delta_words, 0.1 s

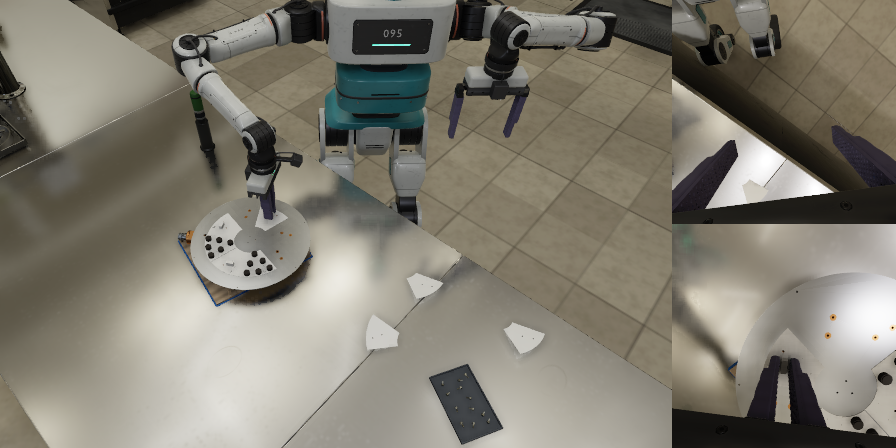R -165 969 876, 0 100 1, -21 1 -98, 14. L 364 745 947, 0 100 0, 100 0 5, 128. Base. Camera 1025, 1 76 65, 100 -1 0

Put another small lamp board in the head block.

R up 7 tipaway 0 open 9 L right 0 B500500500
